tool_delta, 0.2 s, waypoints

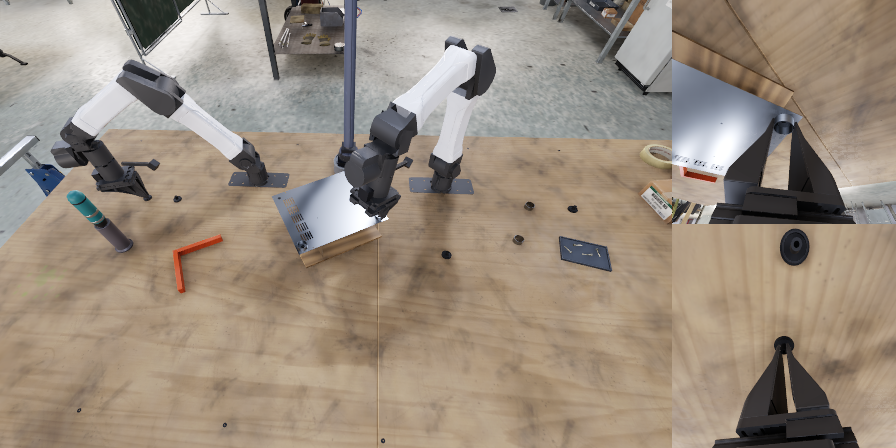R -640 699 699, 2 100 -3, 21 -3 -98, 7. L 95 622 533, -15 98 -13, 66 0 -75, 25. Camera 719, -3 78 62, 100 4 0

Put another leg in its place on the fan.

R500500500500500500495 L500500500500500500511
